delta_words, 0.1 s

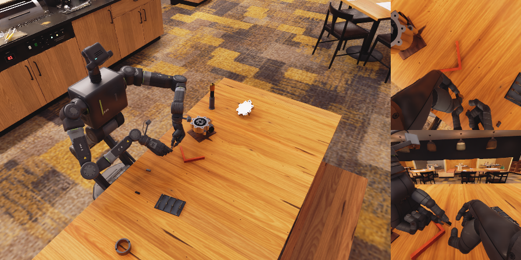R -174 1249 1198, 59 74 32, 65 -20 -74, 10, tips 17 29 106, 18 64 108, 7 43 68, -10 41 60, -22 40 54. L -150 1235 1225, -48 62 -62, -53 -77 -36, 0, tips 15 -35 124, 16 -56 126, 7 -44 64, -10 -42 57, -21 -41 52. Base. Camera 1383, -1 67 74, 100 2 0

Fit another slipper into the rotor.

R left 19 up 19 near 12 ccw 1t500500500i500501500m500501505r500501502l500500501 L right 9 up 13 away 14 tipaway 0 open 1t501494498i501508497m500500500r500500500l500500500 B500500500
